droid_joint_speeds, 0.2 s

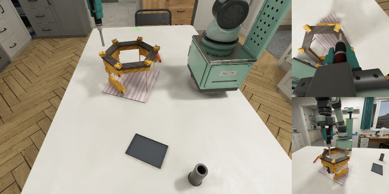R joints 10 35 11 73 -7 73 -46, 557 -62 373, 0 1 -100, 73 -69 0, 30. Camera 395 648 584, -4 -70 -72, -100 7 -1

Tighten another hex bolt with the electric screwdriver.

[0.28, -0.17, -0.04, 0.21, 0.05, -0.05, -0.22, 1.00]
